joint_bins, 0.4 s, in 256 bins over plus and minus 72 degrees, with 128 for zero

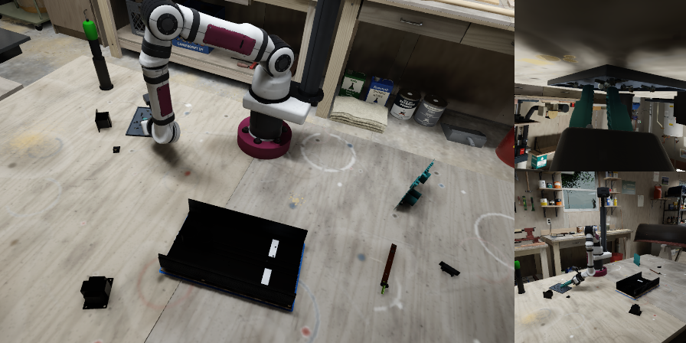R joints 41 60 121 -112 73 -19, 90 -362 779, -57 -68 -47, 76 -65 1, 13. Camera 760 214 1432, -67 -20 -72, -36 93 8

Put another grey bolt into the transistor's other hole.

128 129 128 128 128 128 1
